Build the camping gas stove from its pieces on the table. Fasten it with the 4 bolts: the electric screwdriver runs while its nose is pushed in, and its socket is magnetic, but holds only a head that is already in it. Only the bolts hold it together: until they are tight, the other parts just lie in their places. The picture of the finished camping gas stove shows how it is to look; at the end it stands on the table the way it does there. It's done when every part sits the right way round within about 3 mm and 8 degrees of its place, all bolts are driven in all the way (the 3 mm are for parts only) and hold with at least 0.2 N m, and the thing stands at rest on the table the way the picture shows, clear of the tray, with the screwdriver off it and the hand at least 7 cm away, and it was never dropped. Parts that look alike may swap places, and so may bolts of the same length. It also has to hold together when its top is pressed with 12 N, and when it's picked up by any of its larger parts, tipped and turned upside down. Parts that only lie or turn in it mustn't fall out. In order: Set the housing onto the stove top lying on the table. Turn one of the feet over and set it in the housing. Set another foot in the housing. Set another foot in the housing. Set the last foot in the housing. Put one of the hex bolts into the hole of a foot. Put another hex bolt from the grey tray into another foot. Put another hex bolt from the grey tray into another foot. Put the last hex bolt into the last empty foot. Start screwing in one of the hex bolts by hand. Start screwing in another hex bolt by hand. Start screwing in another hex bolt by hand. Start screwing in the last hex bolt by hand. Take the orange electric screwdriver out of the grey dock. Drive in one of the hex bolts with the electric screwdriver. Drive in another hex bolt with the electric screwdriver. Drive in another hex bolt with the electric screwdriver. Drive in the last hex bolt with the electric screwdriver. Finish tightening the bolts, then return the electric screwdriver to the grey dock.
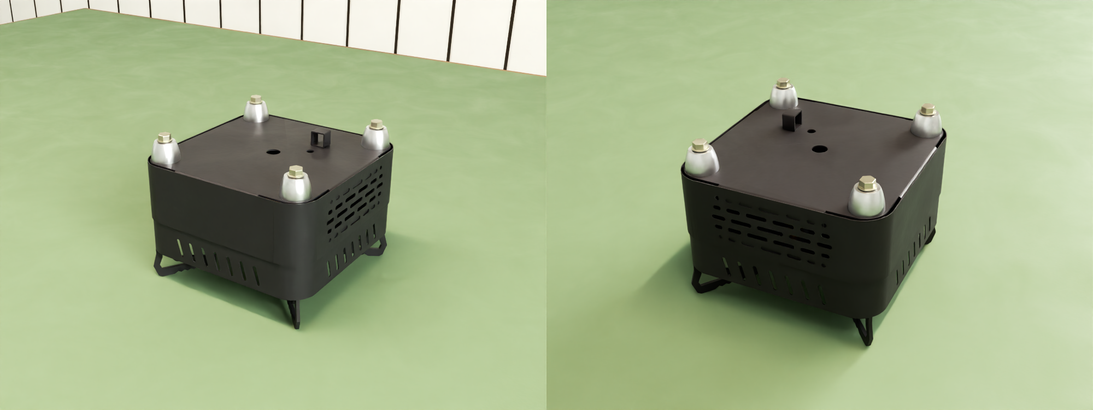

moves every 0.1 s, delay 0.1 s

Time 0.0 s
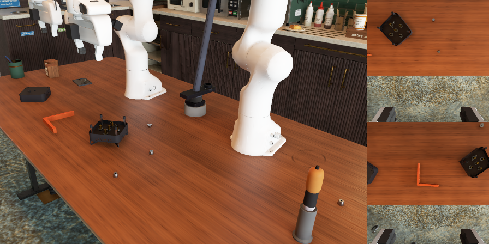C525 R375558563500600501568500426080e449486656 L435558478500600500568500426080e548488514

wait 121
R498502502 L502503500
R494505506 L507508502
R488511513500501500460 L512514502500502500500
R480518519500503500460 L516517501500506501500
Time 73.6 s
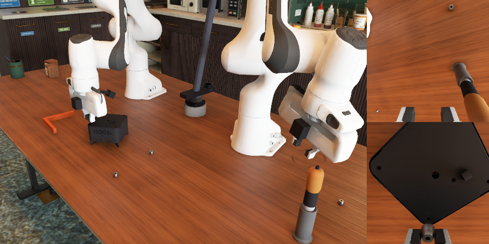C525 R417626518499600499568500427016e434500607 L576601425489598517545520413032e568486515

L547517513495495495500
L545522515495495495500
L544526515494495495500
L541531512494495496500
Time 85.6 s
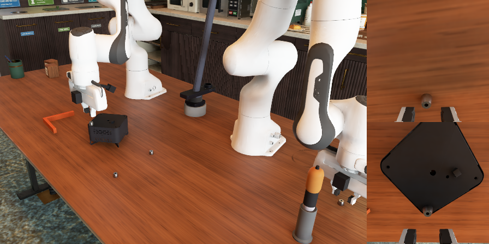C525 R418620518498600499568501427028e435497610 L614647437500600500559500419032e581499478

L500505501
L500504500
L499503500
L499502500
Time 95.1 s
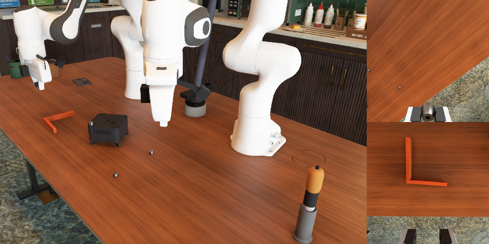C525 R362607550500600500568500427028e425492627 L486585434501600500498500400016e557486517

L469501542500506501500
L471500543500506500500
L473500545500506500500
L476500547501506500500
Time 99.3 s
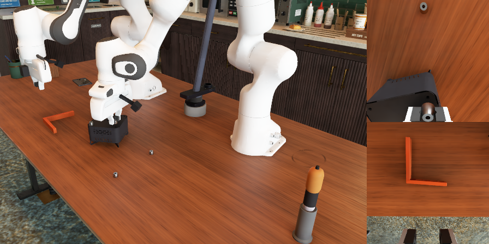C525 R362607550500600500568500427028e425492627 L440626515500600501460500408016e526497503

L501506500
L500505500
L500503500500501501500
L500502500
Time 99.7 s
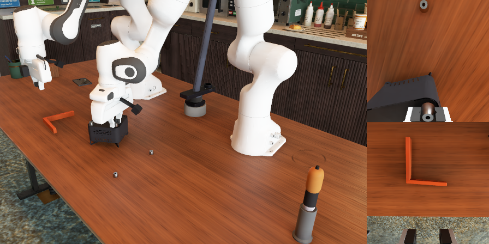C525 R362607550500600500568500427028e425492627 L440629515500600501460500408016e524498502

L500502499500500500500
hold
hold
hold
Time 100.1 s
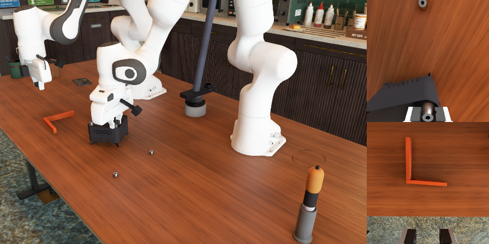C525 R362607550500600500568500427028e425492627 L440630515499600501459500409016e524499502

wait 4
L500500500500500500515
L500500500500500500512
hold
hold
L500498500
L501494500
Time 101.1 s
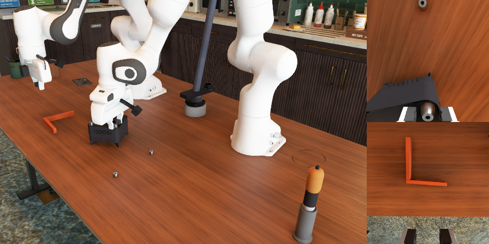C525 R362607550500600500568500427028e425492627 L440630515499600501459500409028e524499502

L500488500
L499483501
L499481501
L501485500
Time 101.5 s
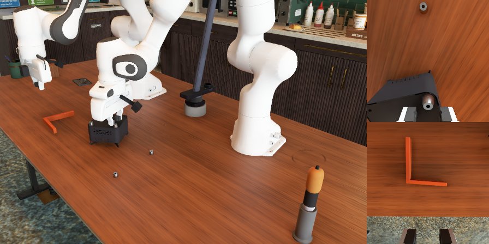C525 R362607550500600500568500427028e425492627 L440624515499600501459500409028e528496505

L501490500
hold
hold
hold
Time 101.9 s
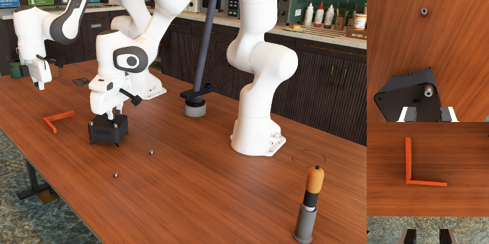C525 R362607550500600500568500427028e425492627 L441620515499600501459500409028e530494506

hold
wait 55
L504501499
L510503496500500500504
L520507491500498500500
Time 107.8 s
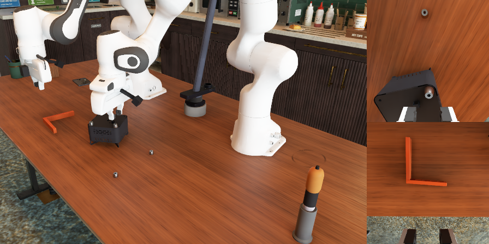C525 R362607550500600500568500427028e425492627 L442621515499600501459500409028e530494506

L529512486500494500500
L536516484500491500500
L540519483500490500500
L540521484500489499500
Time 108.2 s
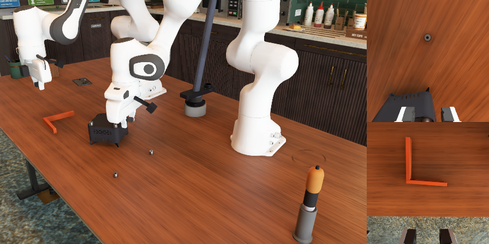C525 R362607550500600500568500427028e425492627 L455626509499600501468500405032e534492507

L539522484500489499500
L532521487499491499500
L523519491499494500500
L513515496500497500500
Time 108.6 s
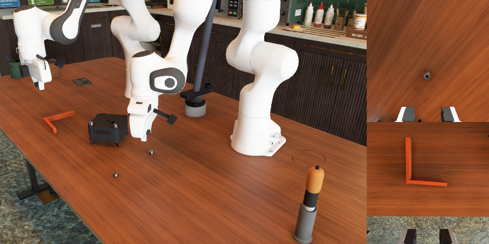C525 R362607550500600500568500427028e425492627 L471636502500600500483500401032e535493505

L507511498
L503507500
hold
hold
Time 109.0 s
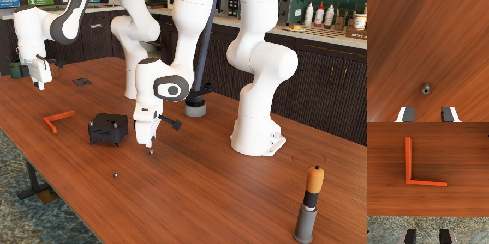C525 R362607550500600500568500427028e425492627 L473639502500600500484500401032e532494503

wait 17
L500501500
L500505500
L500510501e490506491
L500514502
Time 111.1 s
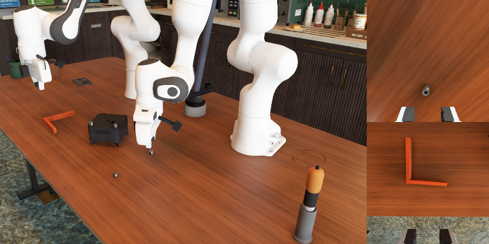C525 R362607550500600500568500427028e425492627 L473641502500600500484500401032e531495502

L499515501
L499513501
L500510500
L500508500
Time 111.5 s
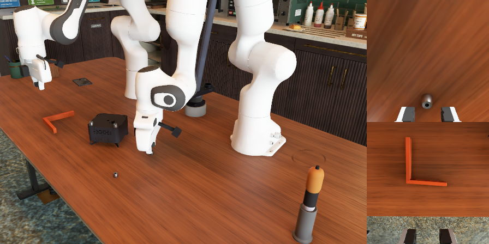C525 R362607550500600500568500427028e425492627 L473647502500600500484500401032e525499499

L500506500
L501505500
L501503500
hold
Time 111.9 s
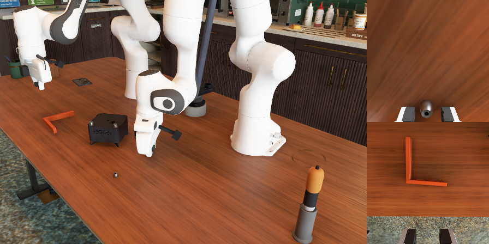C525 R362607550500600500568500427028e425492627 L473649502500600500484500401032e522501499

L500501500
L500501500500500500494
hold
hold
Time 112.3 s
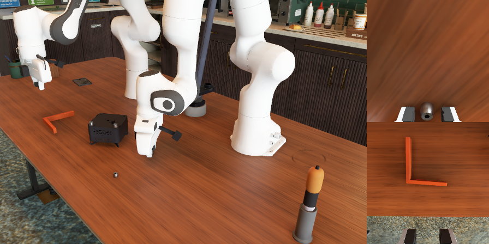C525 R362607550500600500568500427028e425492627 L473650502500600500484500401032e521501499

hold
L500500500500500500494
hold
L500500500500500500494
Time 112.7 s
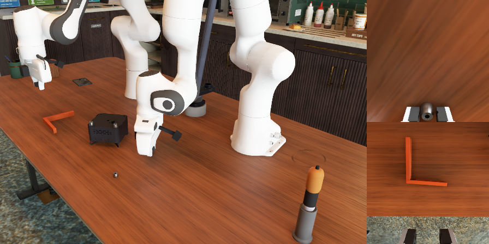C525 R362607550500600500568500427028e425492627 L473650502500600500484500401020e521501499

hold
L500500500500500500494
hold
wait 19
L500497500
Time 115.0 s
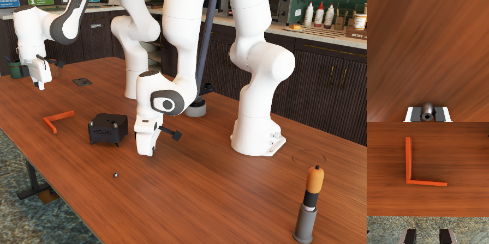C525 R362607550500600500568500427028e425492627 L473650502500600500484500401016e521501499

L500491501
L497480504
L493469509
L488465515
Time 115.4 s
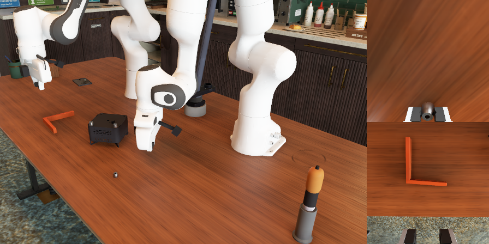C525 R362607550500600500568500427028e425492627 L472644504499600500484500401016e526498500

L482467522
L477471527
R500500500 L475476531
L475480533
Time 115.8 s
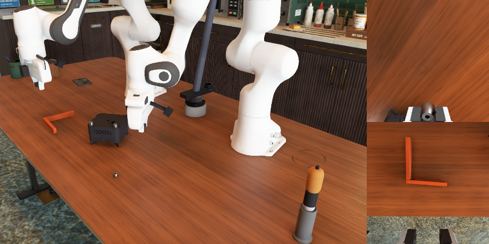C525 R362607550500600500568500427028e425492627 L464630514500600500484500401016e536492509

L473482535
L472485535
L472488535
L475494530
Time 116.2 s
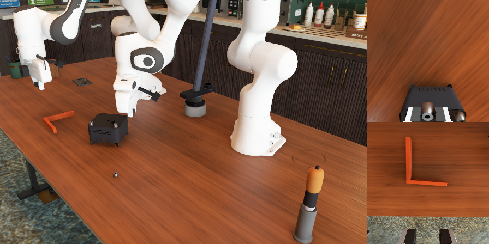C525 R362607550500600500568500427028e425492627 L452623529500600500484500401016e535492513

L481502523
L488509515
L494510508
L498508502
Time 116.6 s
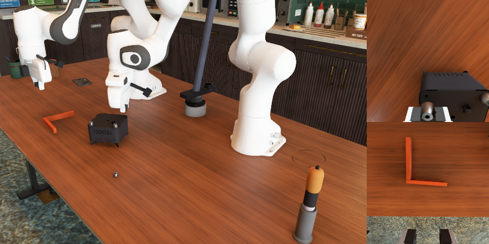C525 R362607550500600500568500427028e425492627 L445625538500600500484500401016e526496511

L499504500
hold
hold
hold
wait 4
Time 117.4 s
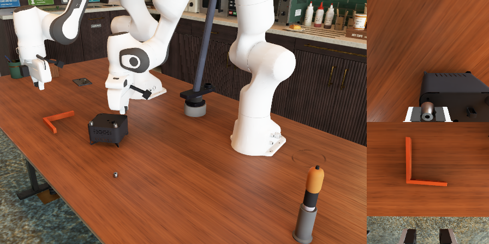C525 R362607550500600500568500427028e425492627 L445626538500600500484500401016e526496510

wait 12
L500502500501500500500
L500505500502500500500
L500506500
L499506500502499501500
L499504501
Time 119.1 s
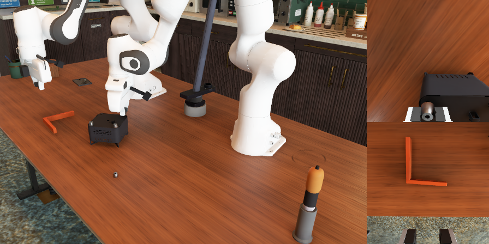C525 R362607550500600500568500427028e425492627 L445627538500600502484502401016e524497509

L500503500501500500500
L500502500
L500502500
hold
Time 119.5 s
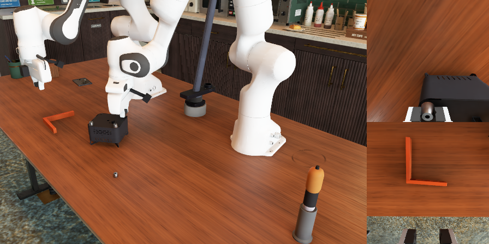C525 R362607550500600500568500427028e425492627 L444629538499600503484503401016e523498508

hold
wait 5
L500500500500500500515
L500500500500500500512
hold
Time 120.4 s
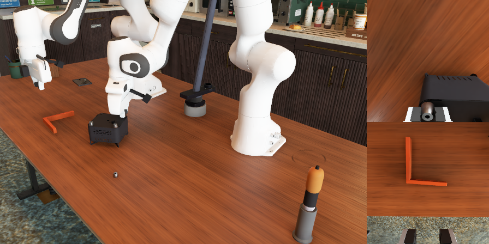C525 R362607550500600500568500427028e425492627 L444629538499600503484503401016e523498508

hold
L500498500
L500494500
L500489500
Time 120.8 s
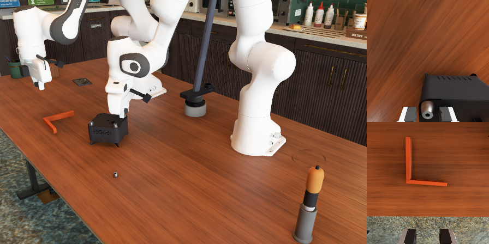C525 R362607550500600500568500427028e425492627 L444628538499600503484503401028e524497508

L499483500
L499482500
L500485500
L501490500
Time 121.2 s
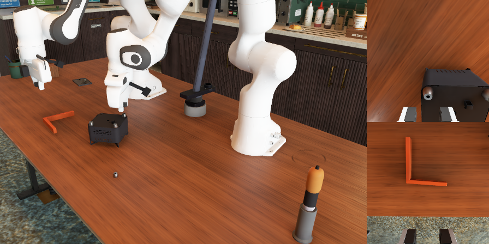C525 R362607550500600500568500427028e425492627 L444622538499600503484503401028e528495510

hold
hold
hold
hold
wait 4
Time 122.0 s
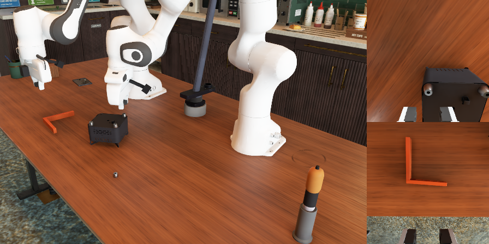C525 R362607550500600500568500427028e425492627 L444620538499600503484503401028e530494512

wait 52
L500498497
L501495492
L502492482500499500504
L503492470
L503494458500497500500
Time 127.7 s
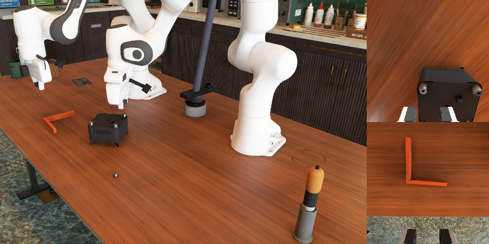C525 R362607550500600500568500427028e425492627 L445618532499600503485503401029e534492512

L503496452500496500500
L502498450499495499500
L502500451499494499500
L502501452499494500500
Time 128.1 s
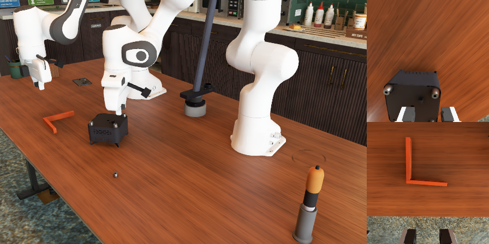C525 R362607550500600500568500427028e425492627 L446616512499600503491503400032e537491510

L502501453499495500500
L502502453499495500500
L502505453499495500500
L502511454499495499500
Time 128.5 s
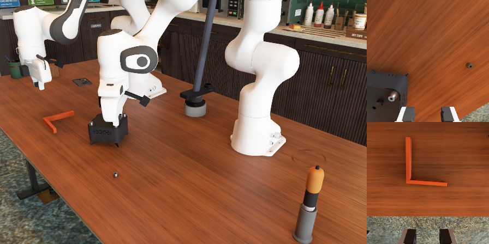C525 R362607550500600500568500427028e425492627 L447617491499600502499502400032e536492504

L502517455499494499500
L501524458499494500500e488514469
L502531465499495500500
L502535475499496500500
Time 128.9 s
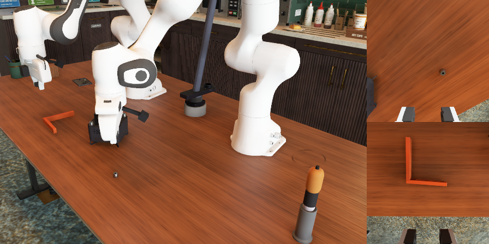C525 R362607550500600500568500427028e425492627 L448624474500600501506501400032e533496495

L499531487499497501500
L499524495
L499516500
L500510500499500500500
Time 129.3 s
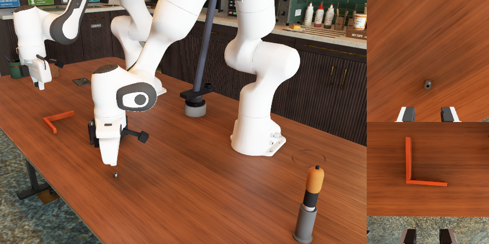C525 R362607550500600500568500427028e425492627 L448638467500600501510501401032e526504485

hold
hold
hold
hold
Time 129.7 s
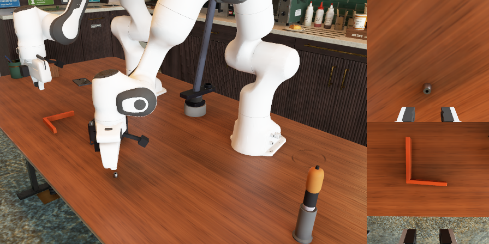C525 R362607550500600500568500427028e425492627 L448639467500600500510500401032e525505485

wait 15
L500502500
L500506500
L500511500
L500515501
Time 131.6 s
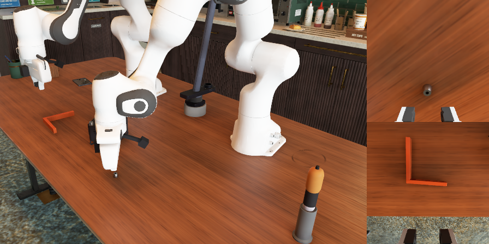C525 R362607550500600500568500427028e425492627 L448641467500600500510500401032e524505484

L500516501
L500514501
L500511499
L500507500
